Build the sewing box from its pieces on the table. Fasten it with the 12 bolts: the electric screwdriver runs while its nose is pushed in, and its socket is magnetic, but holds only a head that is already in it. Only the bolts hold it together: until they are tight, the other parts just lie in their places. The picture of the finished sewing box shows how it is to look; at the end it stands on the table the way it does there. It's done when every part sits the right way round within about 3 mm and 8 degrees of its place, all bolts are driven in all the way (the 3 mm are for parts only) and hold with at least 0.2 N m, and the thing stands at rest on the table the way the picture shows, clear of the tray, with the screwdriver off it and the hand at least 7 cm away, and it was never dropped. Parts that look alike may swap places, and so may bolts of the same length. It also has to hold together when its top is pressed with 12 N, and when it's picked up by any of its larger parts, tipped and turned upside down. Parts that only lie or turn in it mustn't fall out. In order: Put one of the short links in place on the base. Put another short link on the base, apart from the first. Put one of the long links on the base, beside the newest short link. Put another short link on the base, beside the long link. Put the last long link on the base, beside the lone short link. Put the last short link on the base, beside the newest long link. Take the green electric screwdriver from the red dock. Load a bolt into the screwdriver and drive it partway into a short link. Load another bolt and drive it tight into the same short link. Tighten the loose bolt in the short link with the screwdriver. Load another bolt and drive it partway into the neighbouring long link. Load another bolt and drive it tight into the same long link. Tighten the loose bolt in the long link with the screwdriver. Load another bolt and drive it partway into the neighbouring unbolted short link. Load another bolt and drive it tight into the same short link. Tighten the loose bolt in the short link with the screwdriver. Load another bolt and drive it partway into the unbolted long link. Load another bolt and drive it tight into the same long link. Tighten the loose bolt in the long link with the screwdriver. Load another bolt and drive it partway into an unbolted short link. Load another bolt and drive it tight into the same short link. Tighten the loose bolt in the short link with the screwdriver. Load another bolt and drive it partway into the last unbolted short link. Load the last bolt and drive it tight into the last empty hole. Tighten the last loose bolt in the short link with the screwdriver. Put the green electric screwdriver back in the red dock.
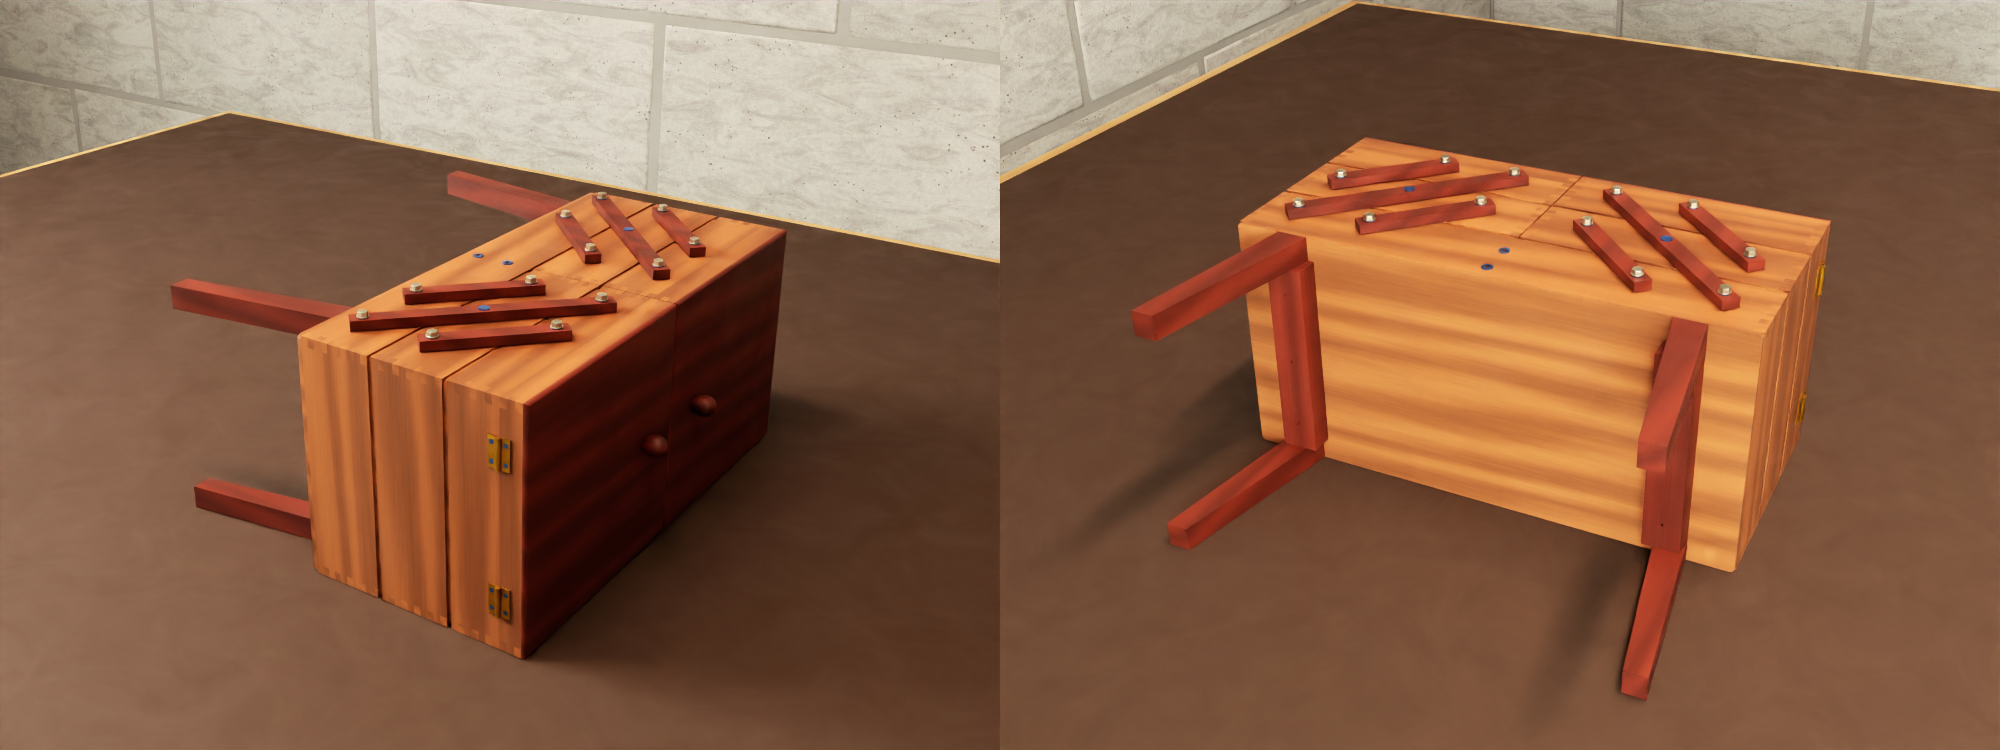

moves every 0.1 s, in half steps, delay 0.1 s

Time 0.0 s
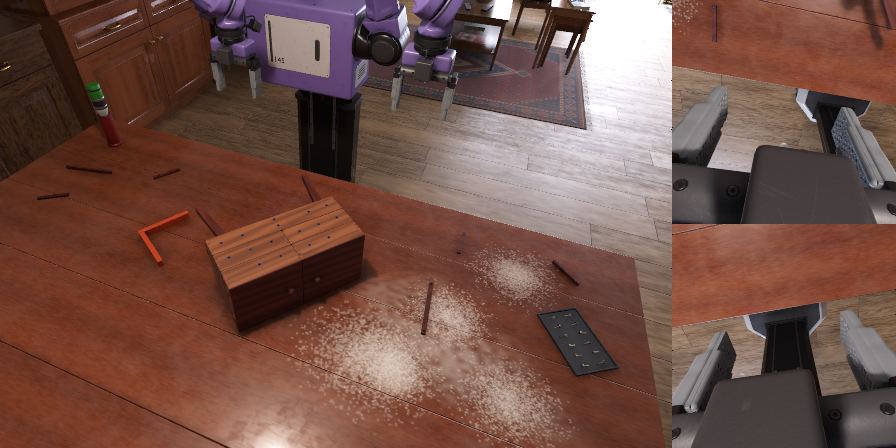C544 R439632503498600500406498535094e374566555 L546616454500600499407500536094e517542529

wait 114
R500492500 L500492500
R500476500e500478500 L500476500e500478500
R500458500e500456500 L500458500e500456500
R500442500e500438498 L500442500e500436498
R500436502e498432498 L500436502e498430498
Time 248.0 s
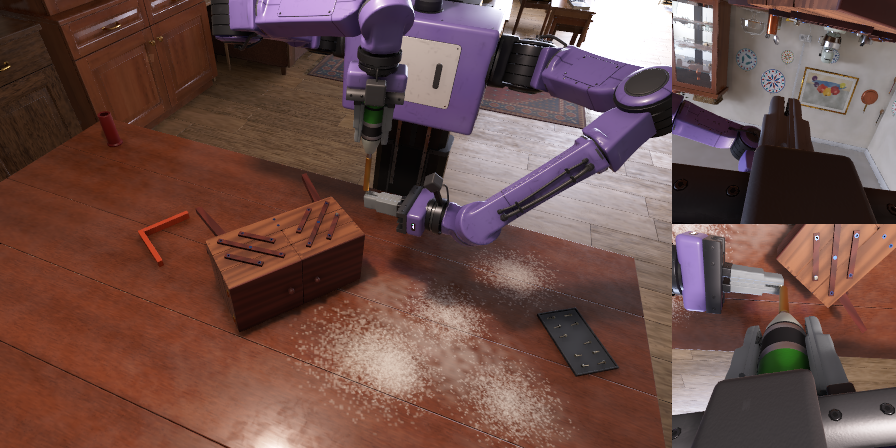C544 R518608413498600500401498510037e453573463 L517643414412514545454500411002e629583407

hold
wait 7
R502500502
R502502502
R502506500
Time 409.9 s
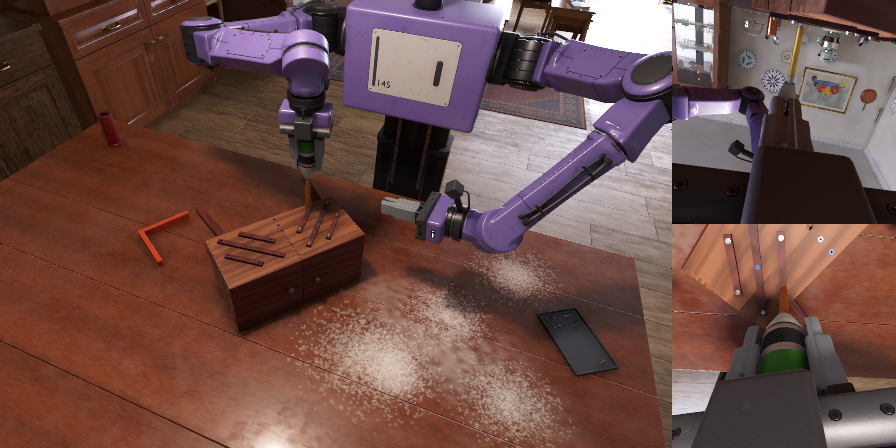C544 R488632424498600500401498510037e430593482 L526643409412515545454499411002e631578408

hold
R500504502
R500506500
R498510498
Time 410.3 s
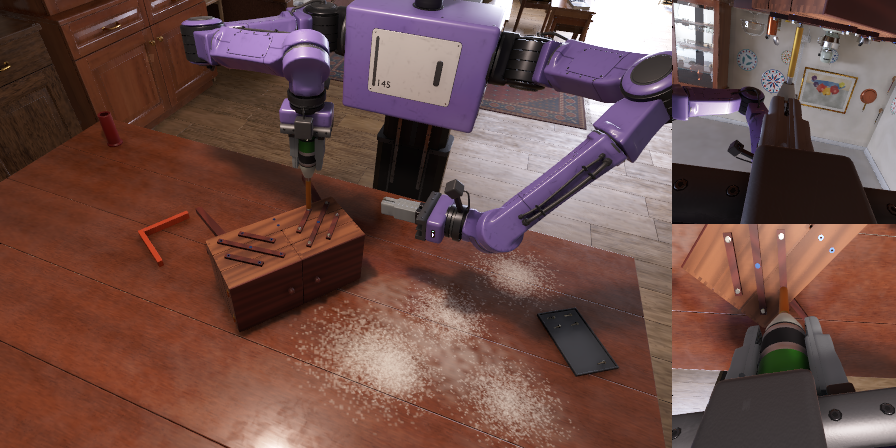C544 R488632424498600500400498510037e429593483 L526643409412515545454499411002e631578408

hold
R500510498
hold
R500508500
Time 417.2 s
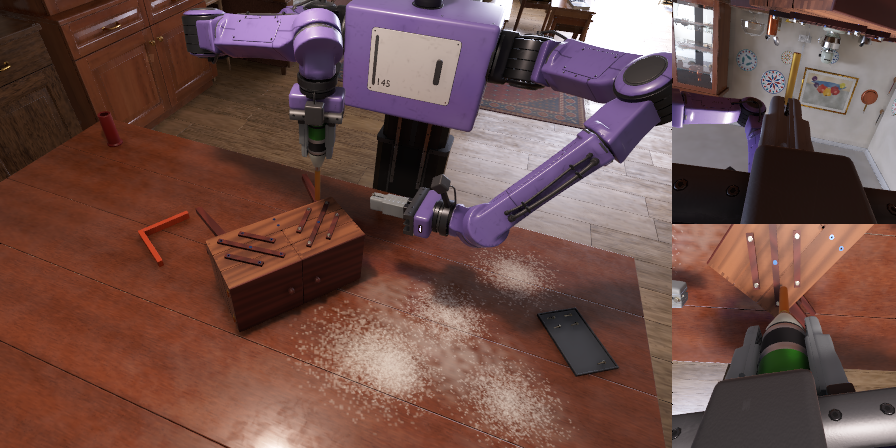C544 R495622421498600500400498510037e433587478 L520643412412515545454499411002e628578407

R600434465
R589442469e570454445 L497500504
R577452475
R560466480
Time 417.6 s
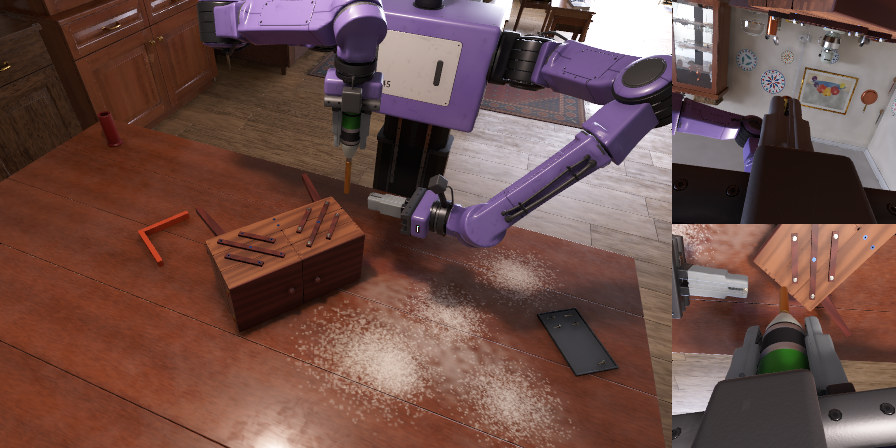C544 R510612416498600501400498510037e445578467 L519643413412515545454500411002e627578407

R545476486
R528486491
hold
hold
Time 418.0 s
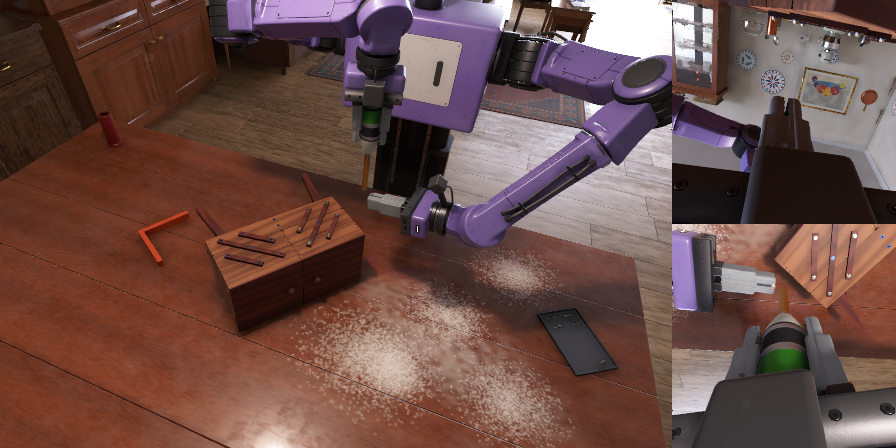C544 R518608414498600500400498510037e452574463 L519643413412515545454500411002e627578407

hold
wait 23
L500500502
L495500503
L491500507
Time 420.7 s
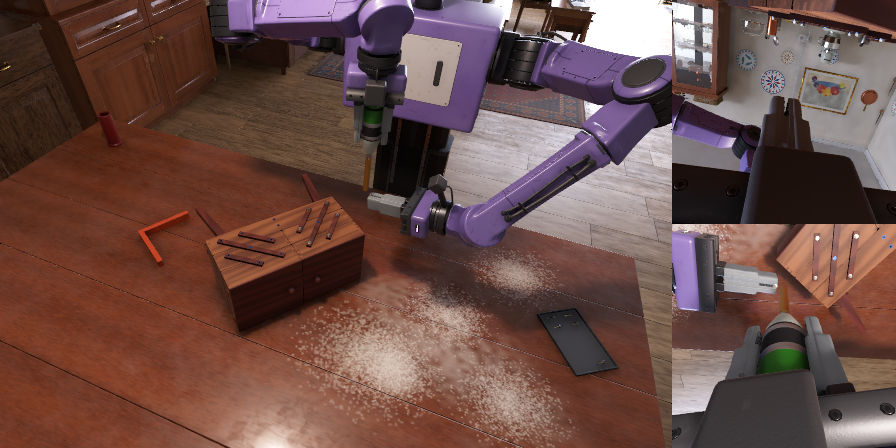C544 R518608414498600500400498510037e452574463 L519643413412515545454499411002e627578407

L488500508
L486498508
L489498506
L491498505
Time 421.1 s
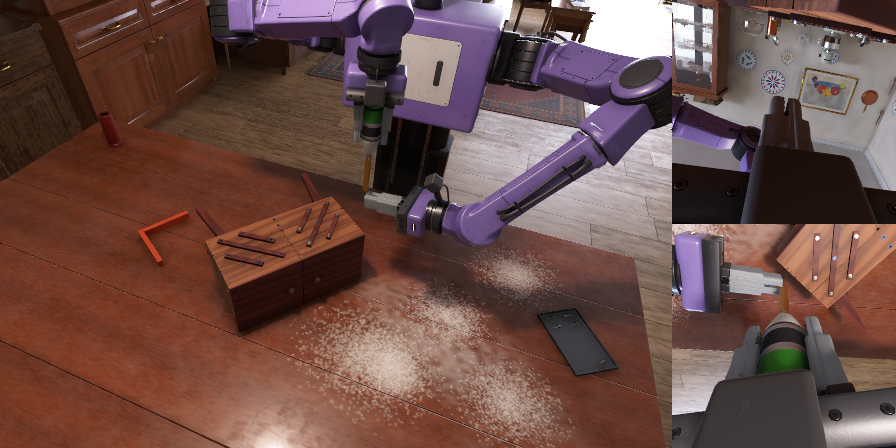C544 R518608414498600500400498510037e452574463 L517643414412515545454499411002e625579406

hold
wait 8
R500500500
R500504500
R500508500
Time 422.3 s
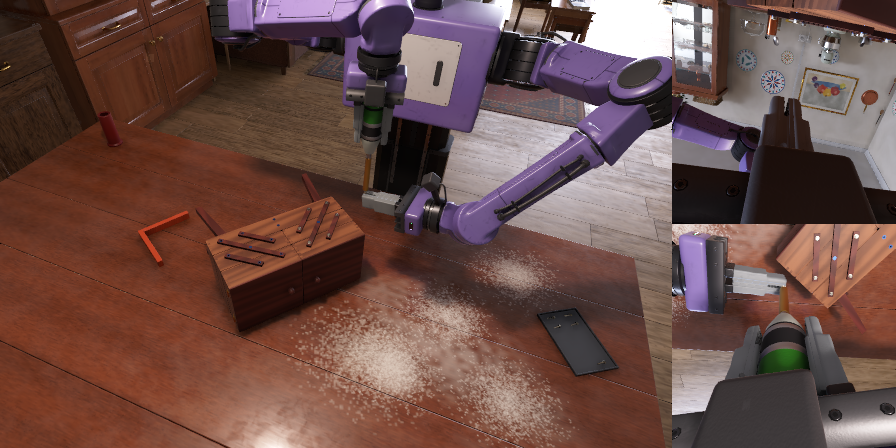C544 R518608413498600500400498510037e452574463 L516643414412515545454499411002e625579406

R500510500
R500510502
R500510502
R500512502e497514495
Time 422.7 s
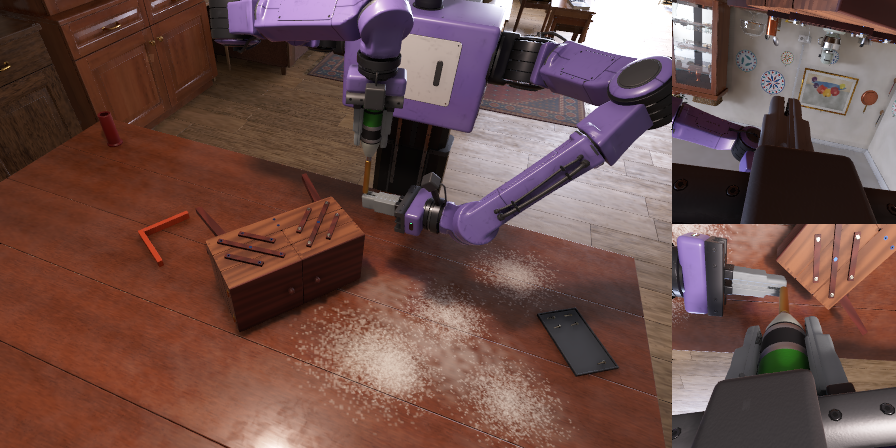C544 R518610413498600500400498510037e452575463 L517643414412515545454500411002e625579406

hold
R498510500
R498508498
R500506498
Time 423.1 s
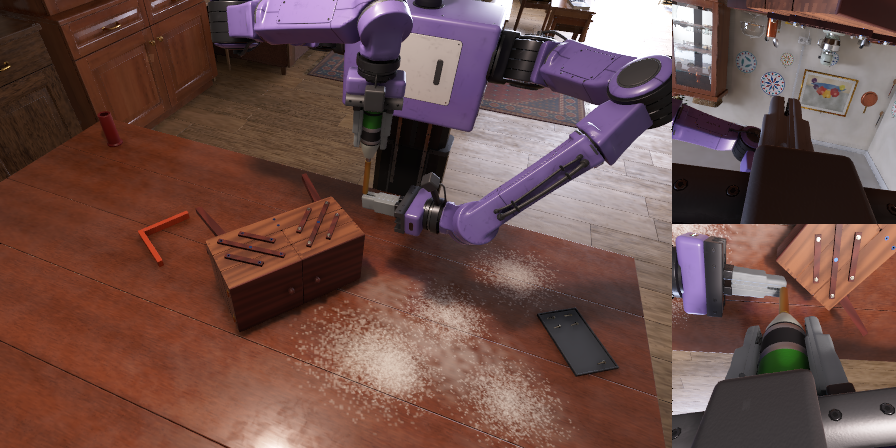C544 R518611413498600500400498510037e452576462 L517643414412516545454500411002e625578406

R502504500
hold
R504504503
R501504504
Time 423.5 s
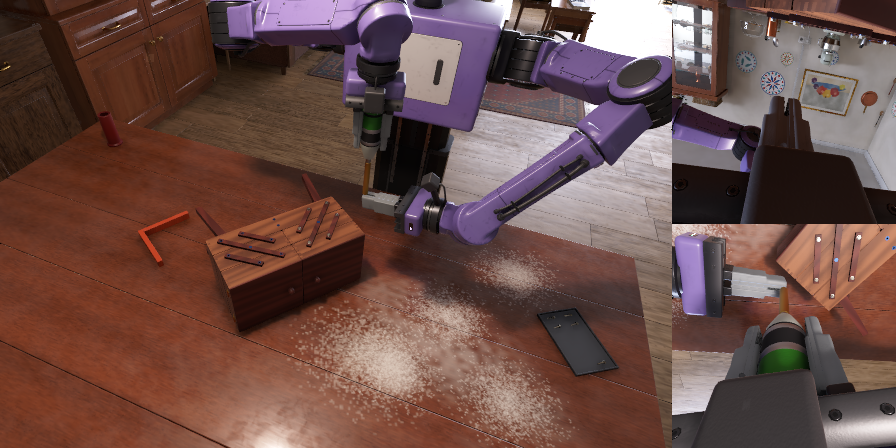C544 R518611413498600500400498510037e452576462 L517643414412515545454500411002e625578406

R499504504 L500496502
hold
R498504502
hold
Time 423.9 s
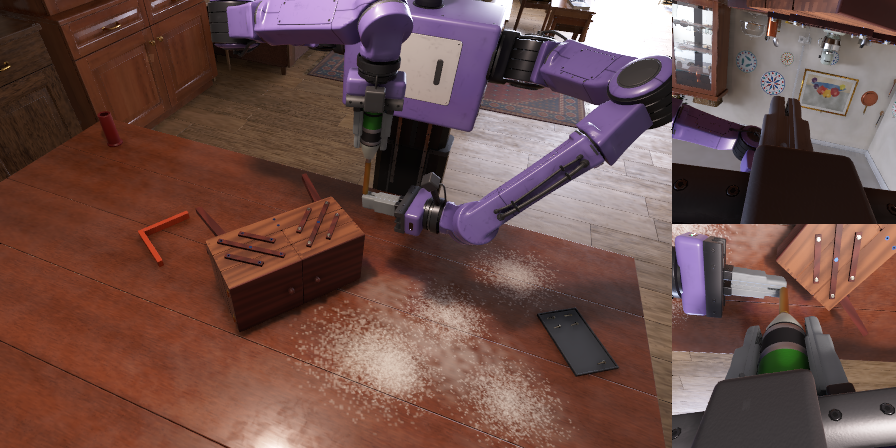C544 R518611414498600500400498510037e452576462 L516643414412515545454500411001e625578406

R500506500
R502504500
R502502500
R502498500
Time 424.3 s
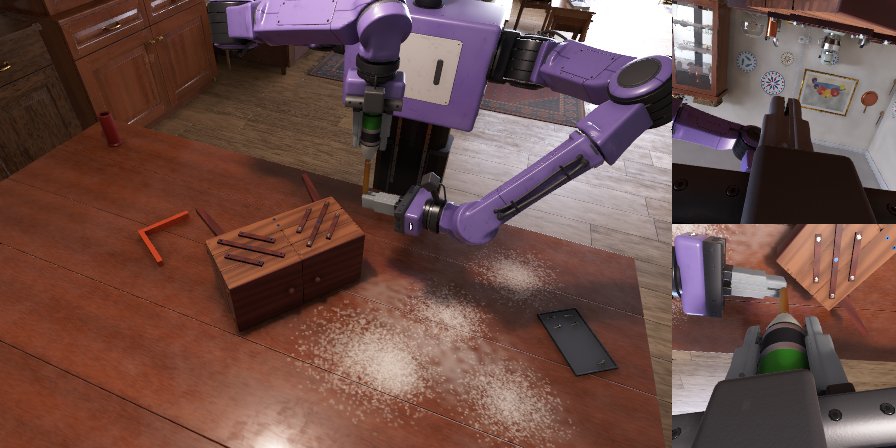C544 R518611414498600500400498510037e452576462 L516643414412515545454500411002e625578406

R500496500
hold
hold
hold
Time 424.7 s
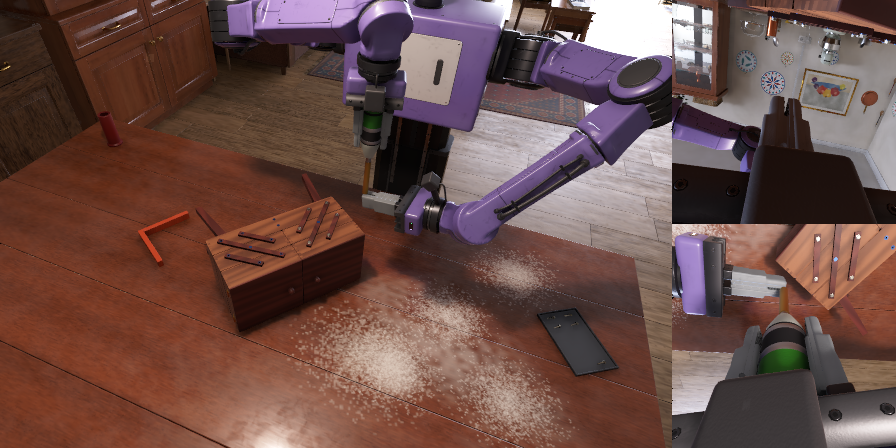C544 R518611413498600500400498510037e452575462 L516643414412515545454499411002e625578406

hold
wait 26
L500498500500500500514
L500498500500500500512
hold
